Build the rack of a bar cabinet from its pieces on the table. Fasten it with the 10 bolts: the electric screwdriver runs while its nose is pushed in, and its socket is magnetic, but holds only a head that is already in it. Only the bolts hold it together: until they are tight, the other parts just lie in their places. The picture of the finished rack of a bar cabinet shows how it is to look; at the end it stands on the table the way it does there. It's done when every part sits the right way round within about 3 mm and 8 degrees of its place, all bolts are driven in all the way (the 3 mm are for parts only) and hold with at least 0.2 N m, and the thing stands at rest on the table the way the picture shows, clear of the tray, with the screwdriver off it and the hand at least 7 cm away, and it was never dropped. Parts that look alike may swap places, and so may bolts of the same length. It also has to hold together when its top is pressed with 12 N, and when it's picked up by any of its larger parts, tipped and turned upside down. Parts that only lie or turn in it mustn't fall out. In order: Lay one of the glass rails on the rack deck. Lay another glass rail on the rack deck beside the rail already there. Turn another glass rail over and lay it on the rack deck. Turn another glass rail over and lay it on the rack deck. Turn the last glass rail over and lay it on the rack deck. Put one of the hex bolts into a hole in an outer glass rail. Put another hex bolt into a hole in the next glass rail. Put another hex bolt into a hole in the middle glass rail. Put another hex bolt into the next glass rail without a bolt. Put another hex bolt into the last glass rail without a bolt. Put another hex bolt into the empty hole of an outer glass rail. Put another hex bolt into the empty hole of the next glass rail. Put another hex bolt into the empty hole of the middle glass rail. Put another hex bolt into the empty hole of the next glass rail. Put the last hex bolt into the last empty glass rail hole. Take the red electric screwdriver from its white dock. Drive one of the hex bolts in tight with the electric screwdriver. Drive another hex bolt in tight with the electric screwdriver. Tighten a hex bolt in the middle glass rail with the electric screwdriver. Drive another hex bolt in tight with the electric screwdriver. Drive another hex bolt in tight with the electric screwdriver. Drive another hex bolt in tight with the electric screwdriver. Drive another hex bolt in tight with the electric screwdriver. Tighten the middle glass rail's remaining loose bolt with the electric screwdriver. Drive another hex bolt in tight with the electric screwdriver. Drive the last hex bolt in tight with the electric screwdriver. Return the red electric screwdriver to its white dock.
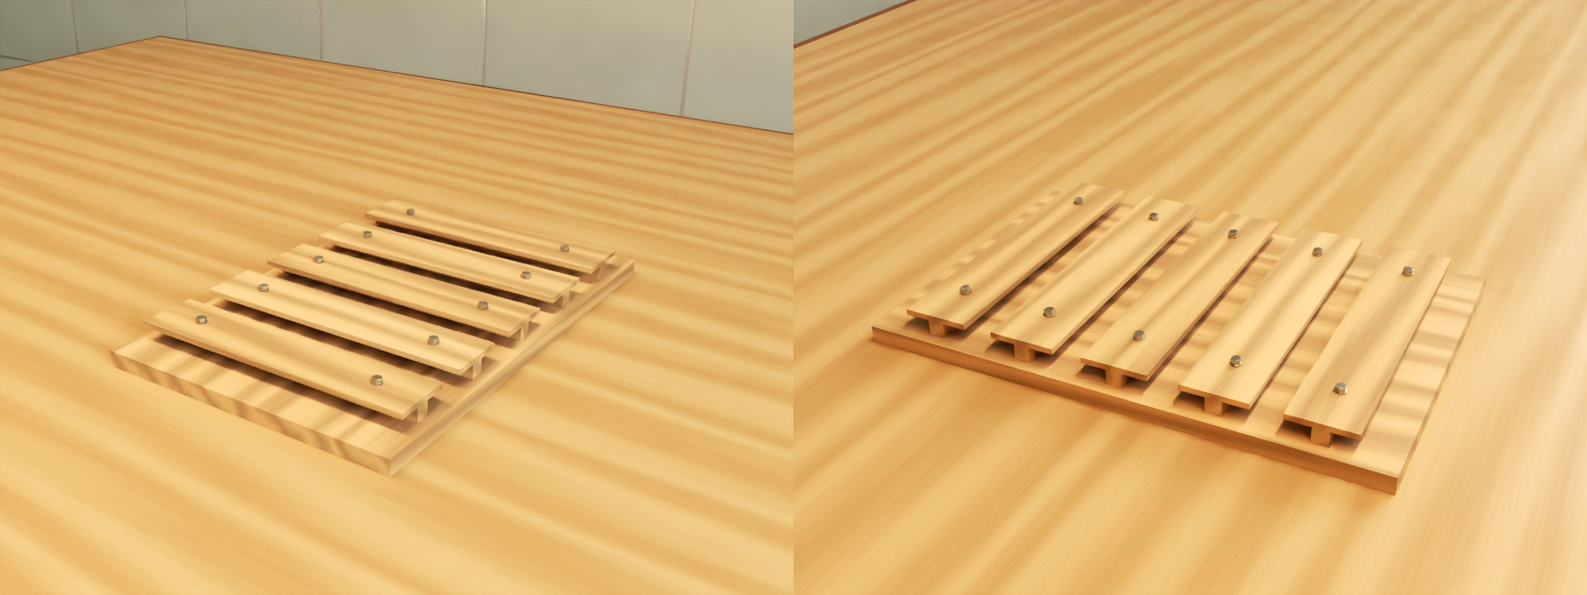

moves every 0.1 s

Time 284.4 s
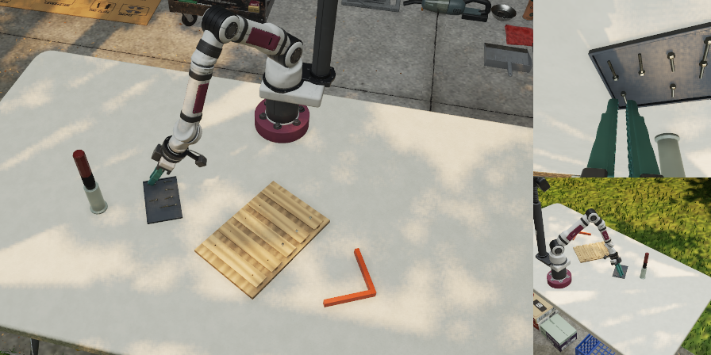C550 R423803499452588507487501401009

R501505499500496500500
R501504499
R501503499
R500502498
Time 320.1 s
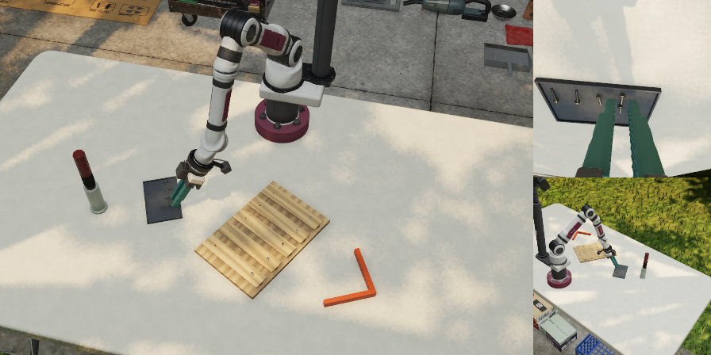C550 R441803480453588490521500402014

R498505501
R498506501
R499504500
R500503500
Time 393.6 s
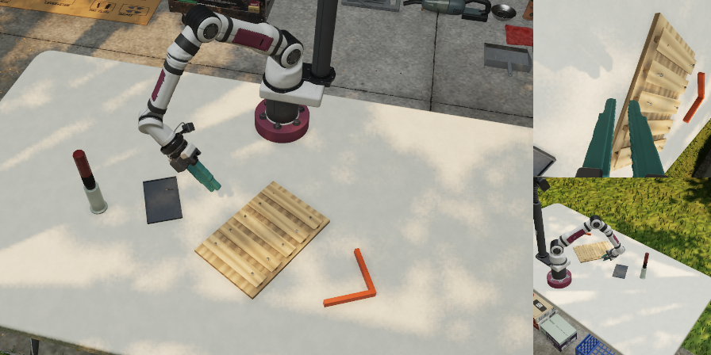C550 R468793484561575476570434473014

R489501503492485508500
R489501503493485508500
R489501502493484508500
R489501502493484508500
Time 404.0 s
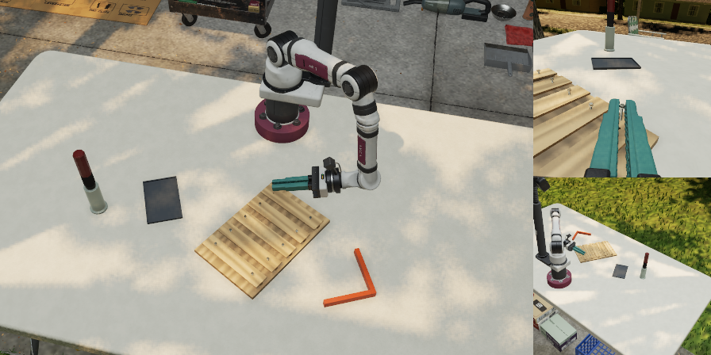C550 R508794487401517504505502600006

R501506500
hold
hold
hold
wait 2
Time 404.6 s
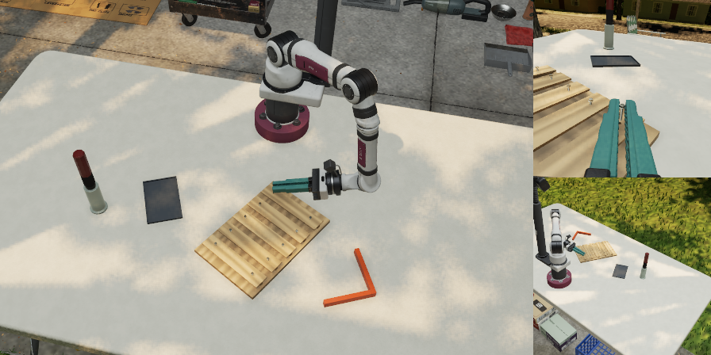C550 R509795487402517505505502600006

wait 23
R499501499
R499503499
R500504500
R500503500
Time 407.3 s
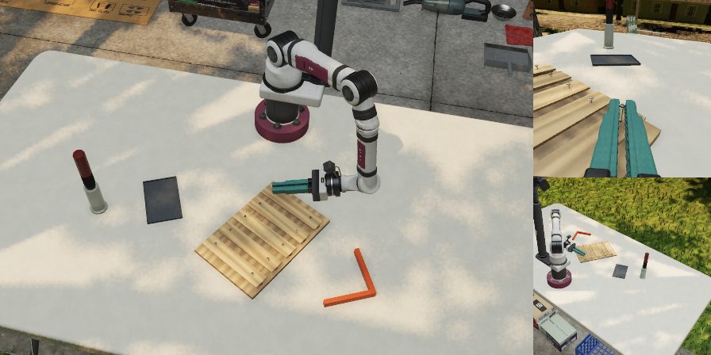C550 R509796487402517505505502600006

hold
R500501500
R500502500
R500502500
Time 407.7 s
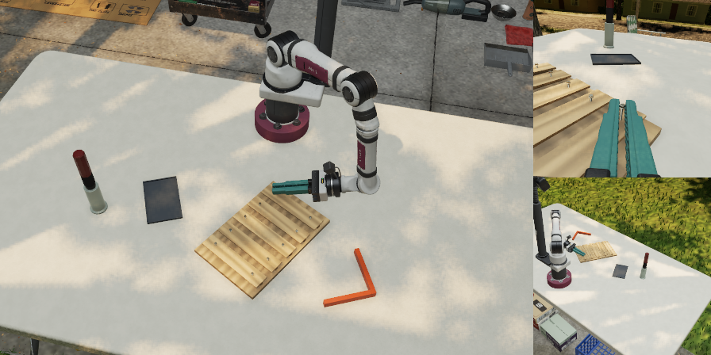C550 R509797487402517505505502600006

R500503500
R500503501
R500503501
R500503500
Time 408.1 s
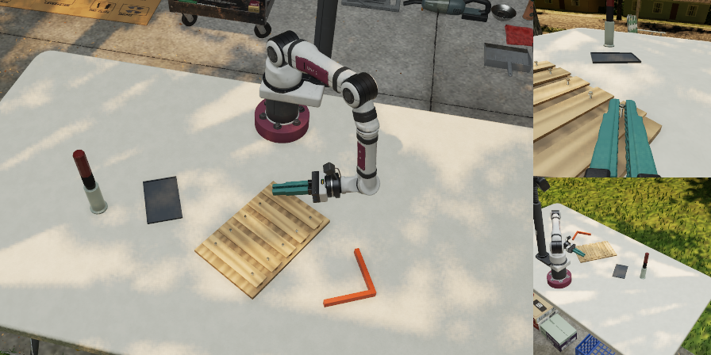C550 R509798487402517505505502600006

hold
R500500500500500500514
R500500500500500500508
hold
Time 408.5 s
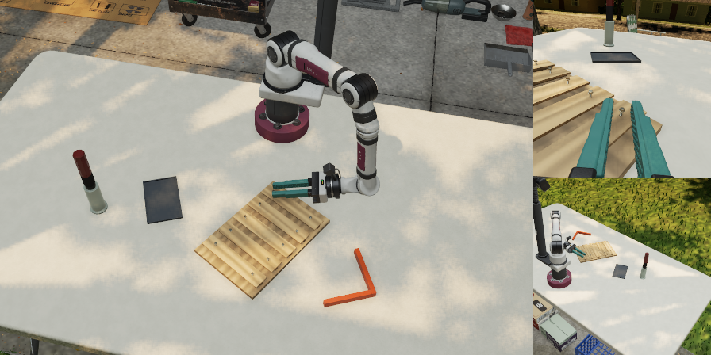C550 R509799487402517505505502600020

hold
hold
hold
hold
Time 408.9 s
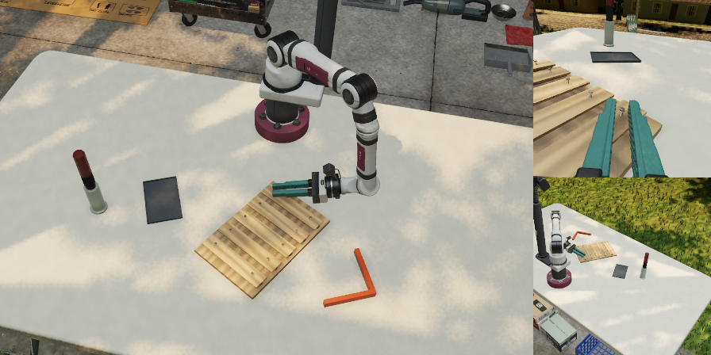C550 R509799487402517505505502600014

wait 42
R500499500
R499493500
R498487500
R489481499500500499500
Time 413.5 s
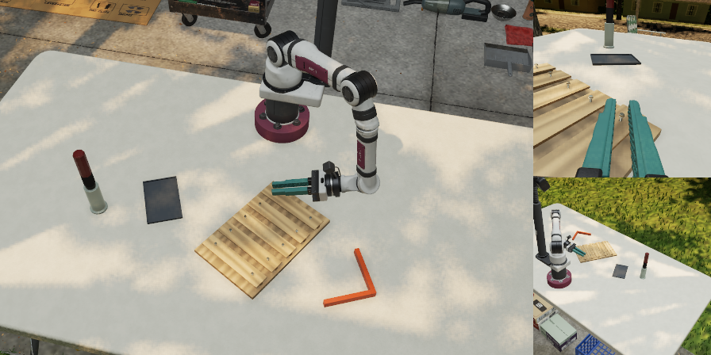C550 R508796487402517505505502600014

R478478498
R465478497500500498500
R456479497500500497540
R451481496500500497540
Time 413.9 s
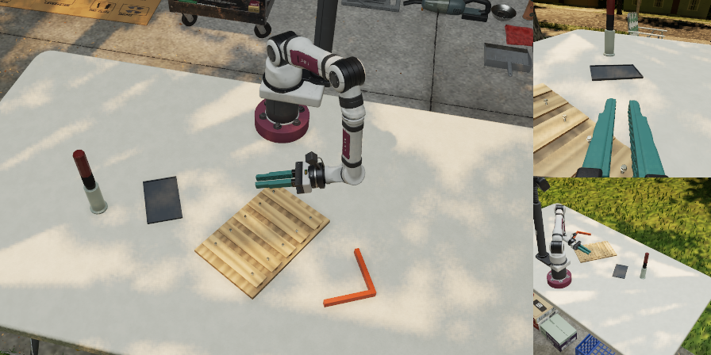C550 R495787486402521505505501600014

R450482495500500498540
R450483495500499498540
R449484494500499497540
R448485494500499497534
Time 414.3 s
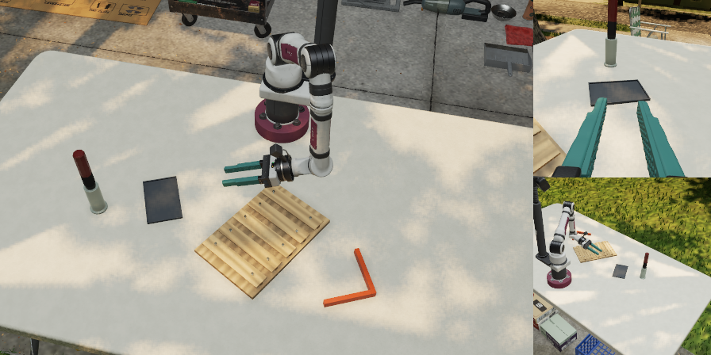C550 R473780484404526505505501600043

R448485495500499498500
R448485496500499498500
R448486497500499497500
R448485496500499497500
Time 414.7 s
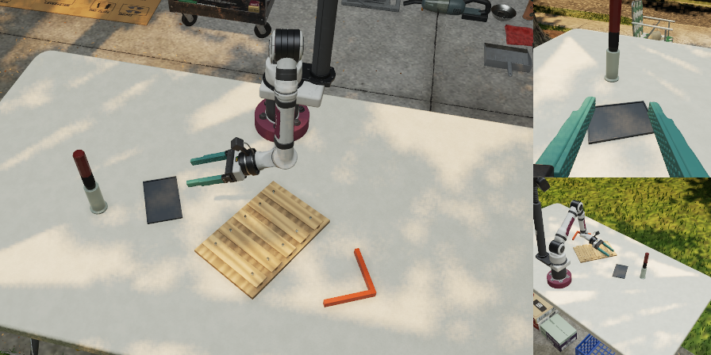C550 R451774482405531504505501600062

R448484495499499498500
R448485494499499498500
R449486494500499497500
R449487494500499497500
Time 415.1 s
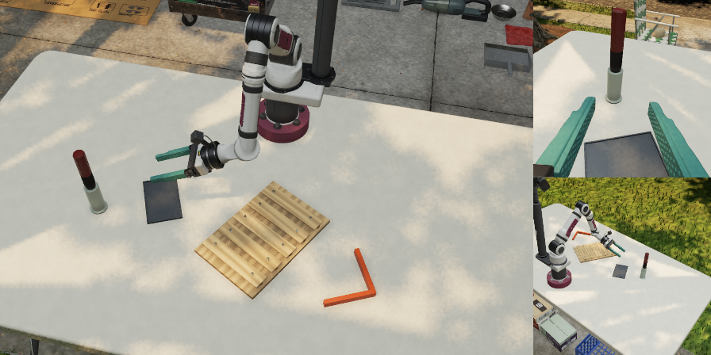C550 R430768480407535504504501600062

R451488495500499497500
R454490495500499498500
R459491495499499498500
R467493496499499498500
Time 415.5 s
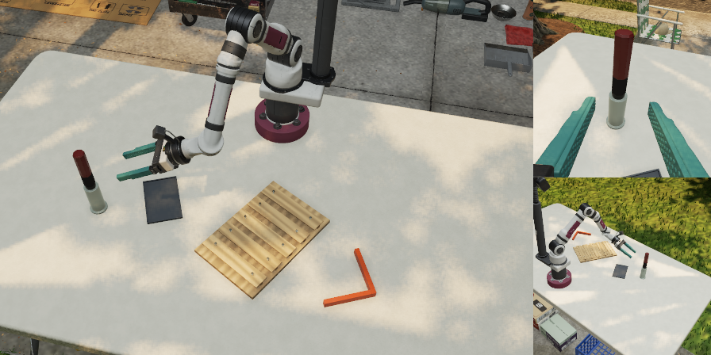C550 R411764478408539503504500600062

R474495497
R482498498
R488501499
hold
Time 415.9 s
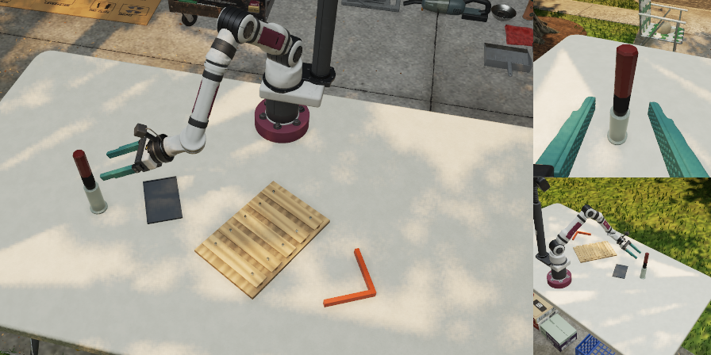C550 R402762478409540503503501600062

R498500500500500500500
hold
hold
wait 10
R499501500500499500500
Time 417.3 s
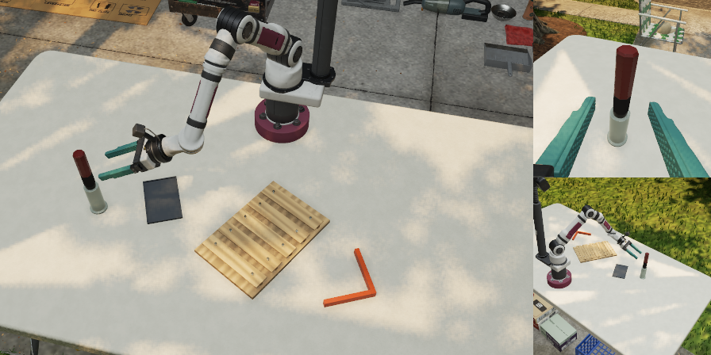C550 R402763478409540503503501600062

R494504501500497500500
R488506502500495500500
R483508503500492500500
R481509503500491500486
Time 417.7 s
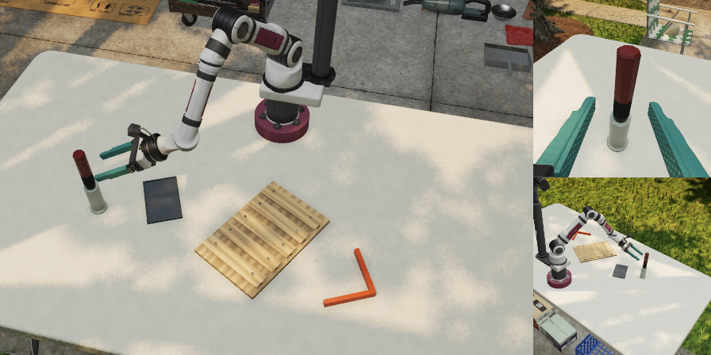C550 R397765478409540496496501600062

R479510502500494500500
R479510500
R481508498500499500500
R485507498
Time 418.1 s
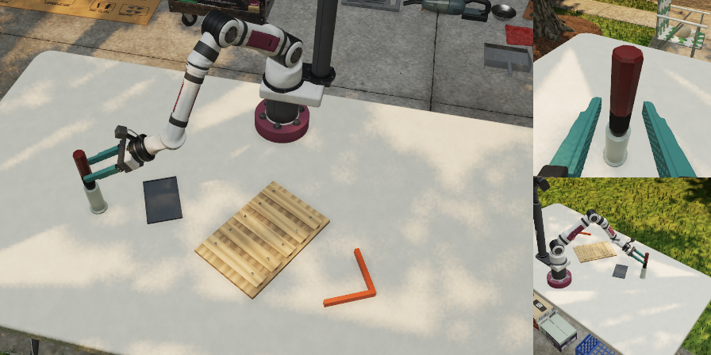C550 R389769479409541492491501600048

R489505499
R492503499
hold
R499501500
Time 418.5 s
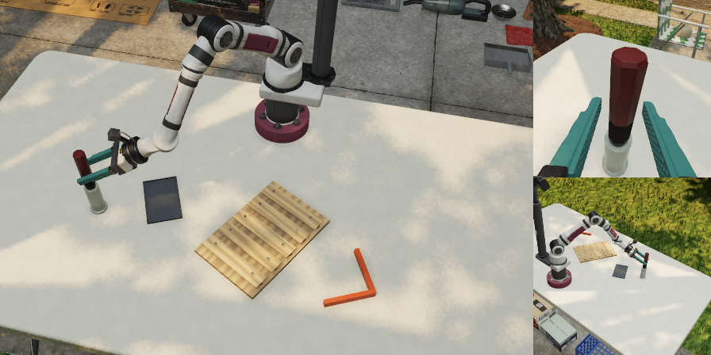C550 R385770478409541491491500600048

hold
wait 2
R500500500500500500460
R500500500500500500460
R500500500500500500460
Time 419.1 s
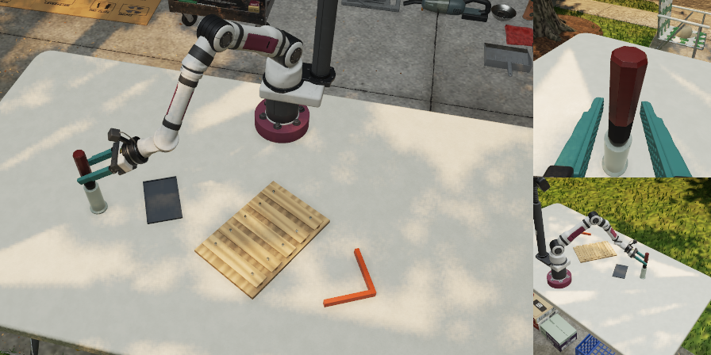C550 R385770478409540491491501600036

R500500500500500500464
hold
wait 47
R500497500
R500491500
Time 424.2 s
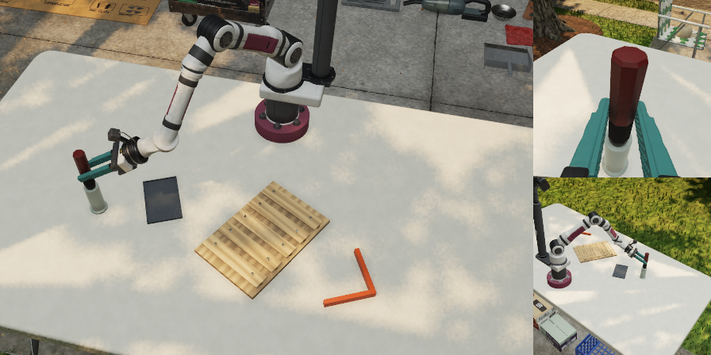C550 R385770478409540491491501600028

R500482500
R501474500
R500470500
R500470500
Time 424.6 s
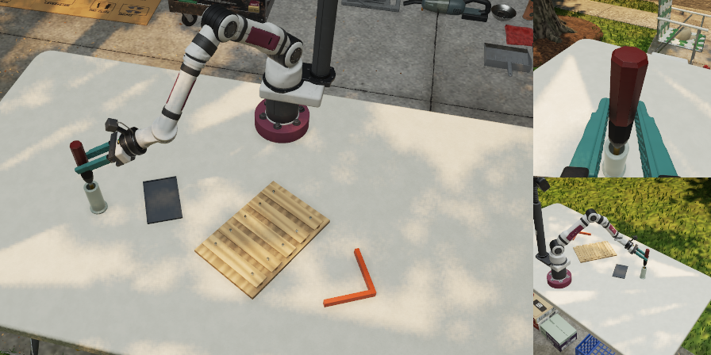C550 R385761478409541491491500600028

R499470500
R500470500
R502472500
R505477500
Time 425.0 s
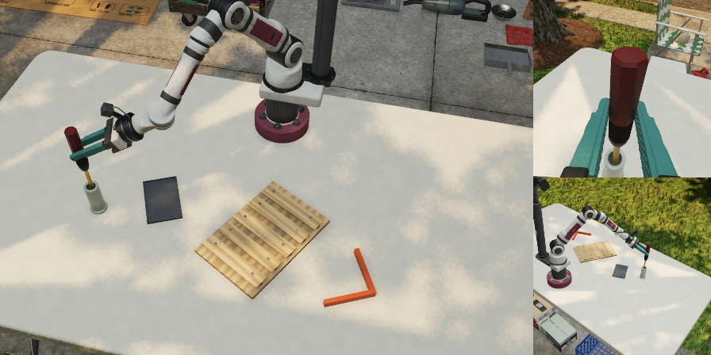C550 R386749479409541491491501600028

R511483501
R523489502
R535493502500501500500
R545496503
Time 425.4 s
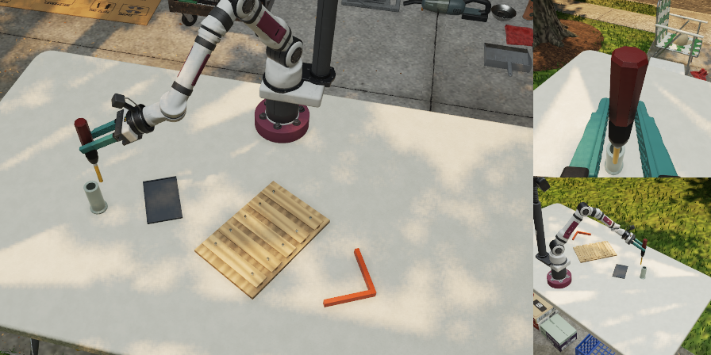C550 R395744479409541491491501600028

R550498504
R551500504
R551501504
R551501504500501500500
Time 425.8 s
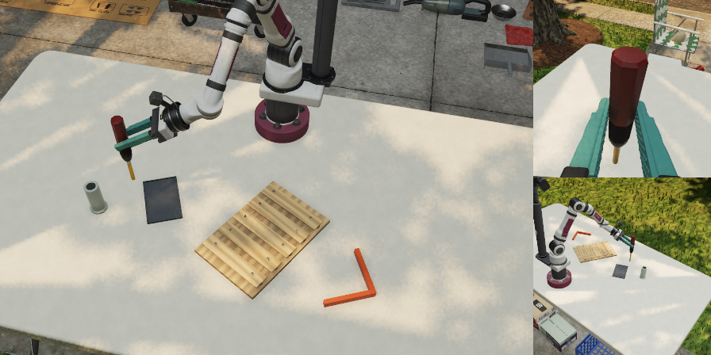C550 R416743481409540492491501600028

R551501505
R551502505
R552502504
R551503503500501500500
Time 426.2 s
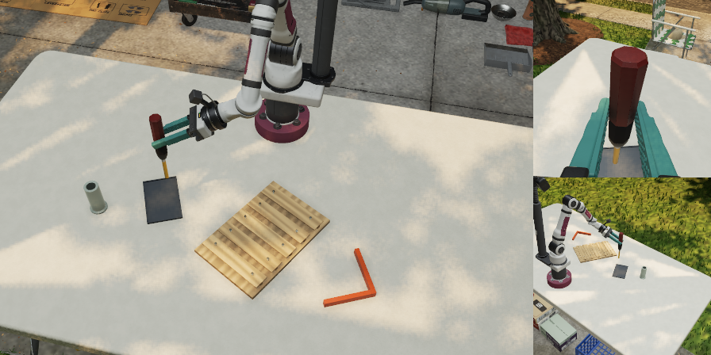C550 R438744483409540492492501600028

R550504503
R551505503500501499500
R552505503500501499500
R552506504
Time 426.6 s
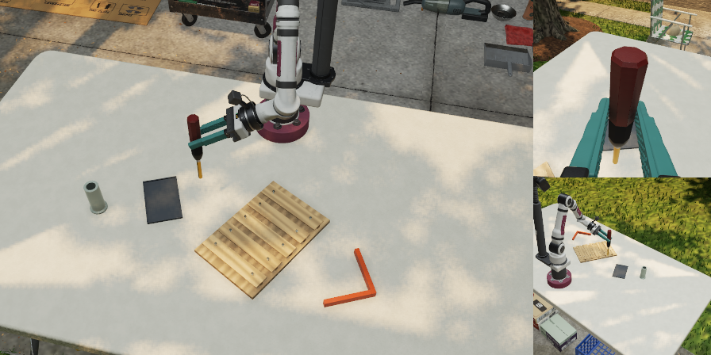C550 R460745484409540493493501600028

R551507504
R551507504500501500500
R551507503
R551509502
